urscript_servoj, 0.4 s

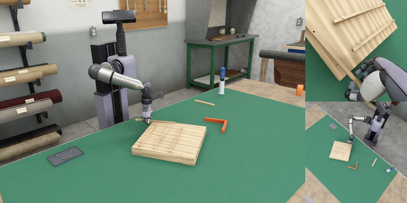R joints 120 60 45 103 -89 -73 108, 473 -259 39, -16 43 -89, 31 -83 -46, 9, tips 14 24 90, 15 55 91, 5 36 63, -9 33 55. Torso joints 663. Base. Camera 1250 -1243 654, -56 74 -37, 80 59 -4
servoj([2.0962, 1.0443, 0.7883, 1.7913, -1.5533, -1.2678, 1.8821])
rq_move(226)
set_thumb([0.014, 0.024, 0.090])
set_index([0.015, 0.055, 0.091])
set_middle([0.005, 0.036, 0.063])
set_ring([-0.009, 0.033, 0.055])
set_torso([0.663])
set_base([0.000, 0.000, 0.0000])

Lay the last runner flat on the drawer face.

servoj([2.1496, 0.8294, 0.7474, 1.8868, -1.8272, -1.4424, 2.2095])
set_torso([0.666])
